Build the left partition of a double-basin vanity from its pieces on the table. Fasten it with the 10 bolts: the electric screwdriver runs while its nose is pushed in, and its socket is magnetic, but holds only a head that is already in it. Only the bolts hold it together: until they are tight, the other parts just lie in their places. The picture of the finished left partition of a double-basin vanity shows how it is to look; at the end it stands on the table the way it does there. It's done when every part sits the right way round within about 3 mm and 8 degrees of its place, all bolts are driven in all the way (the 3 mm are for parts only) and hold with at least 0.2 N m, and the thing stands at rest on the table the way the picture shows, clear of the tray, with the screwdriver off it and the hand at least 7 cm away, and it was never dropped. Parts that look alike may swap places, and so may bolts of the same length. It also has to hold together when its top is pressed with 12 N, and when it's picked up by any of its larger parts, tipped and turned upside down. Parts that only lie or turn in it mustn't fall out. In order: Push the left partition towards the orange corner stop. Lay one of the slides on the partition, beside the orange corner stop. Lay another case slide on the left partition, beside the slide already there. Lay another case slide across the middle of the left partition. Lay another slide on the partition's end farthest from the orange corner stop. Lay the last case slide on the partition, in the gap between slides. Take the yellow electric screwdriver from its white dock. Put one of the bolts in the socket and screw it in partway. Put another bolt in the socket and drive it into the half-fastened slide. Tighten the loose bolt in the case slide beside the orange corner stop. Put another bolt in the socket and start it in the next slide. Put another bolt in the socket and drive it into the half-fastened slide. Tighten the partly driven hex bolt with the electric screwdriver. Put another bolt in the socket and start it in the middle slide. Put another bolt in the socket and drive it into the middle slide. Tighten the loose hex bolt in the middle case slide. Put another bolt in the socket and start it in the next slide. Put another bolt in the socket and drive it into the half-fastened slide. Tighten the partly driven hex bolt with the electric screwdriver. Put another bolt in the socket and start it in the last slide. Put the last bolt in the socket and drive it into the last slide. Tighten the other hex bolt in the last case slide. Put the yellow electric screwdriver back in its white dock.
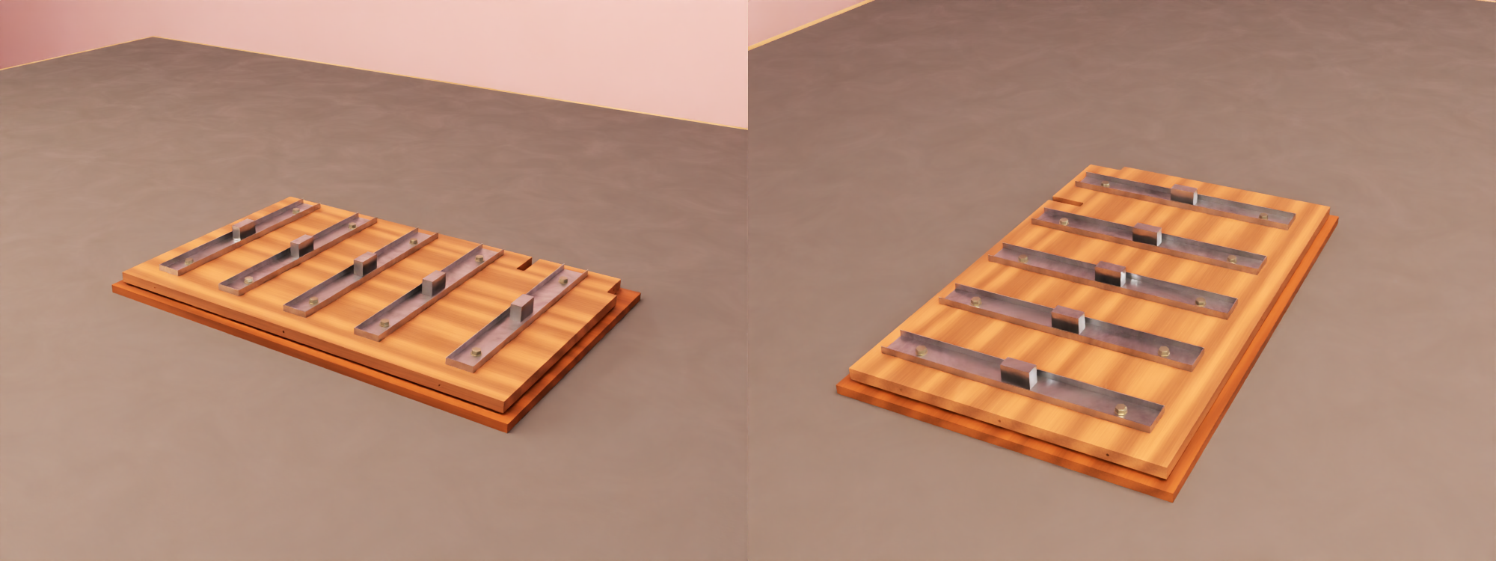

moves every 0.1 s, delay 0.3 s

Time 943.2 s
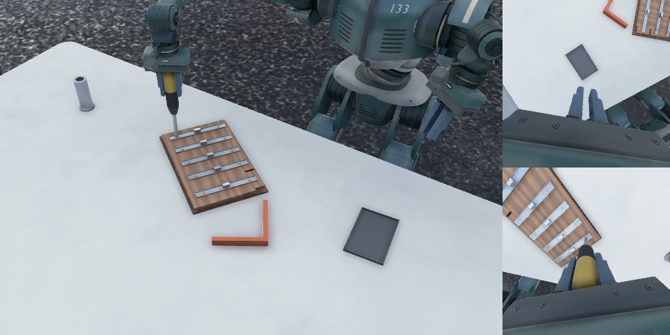C544 R448693524500600501400500504033e463643597 L595665448470595489469501595012e679643458

R500505500
hold
hold
hold
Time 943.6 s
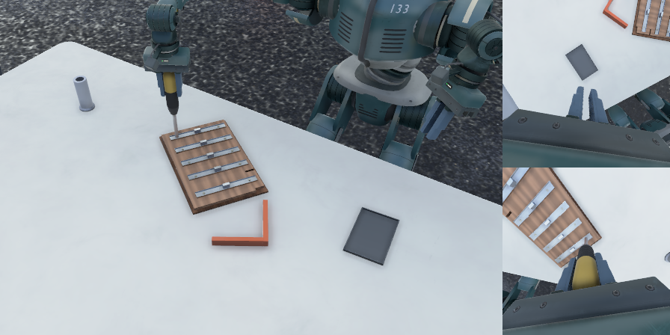C544 R448693524500600501400500504033e463643597 L595665448470595489469501595012e679643458

hold
hold
hold
hold
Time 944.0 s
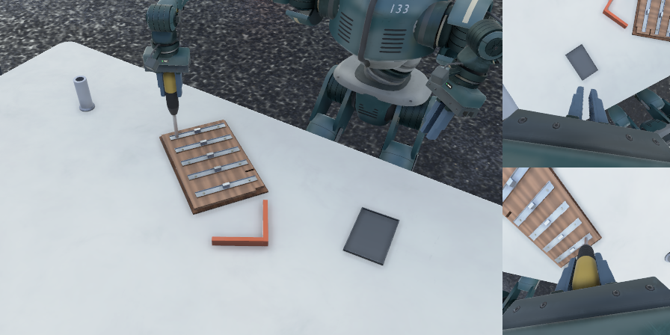C544 R448693524500600501400500504033e463644597 L595665448470595489469501595012e679643458

hold
hold
hold
hold
